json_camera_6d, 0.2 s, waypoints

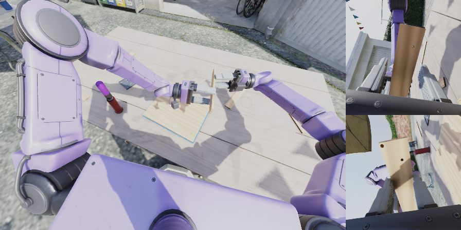R 198 -156 526, -100 -1 1, 0 51 86, 37. L 155 -77 480, 97 19 -12, 1 51 86, 58. Base. Camera 1325, 0 -51 -86
{"right": {"position": [0.198, -0.156, 0.526], "rotation": [0.013, -0.862, 0.507, 0.004, 0.507, 0.862], "gripper": 0.037}, "left": {"position": [0.155, -0.077, 0.480], "rotation": [-0.224, 0.841, -0.492, 0.006, 0.506, 0.862], "gripper": 0.058}, "base": [0.000, 0.000, 0.000]}

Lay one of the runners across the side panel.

{"right": {"position": [0.198, -0.156, 0.526], "rotation": [0.013, -0.862, 0.507, 0.003, 0.507, 0.862], "gripper": 0.000}, "left": {"position": [0.155, -0.076, 0.479], "rotation": [-0.221, 0.841, -0.493, 0.000, 0.506, 0.862], "gripper": 0.001}, "base": [0.000, 0.000, 0.000]}
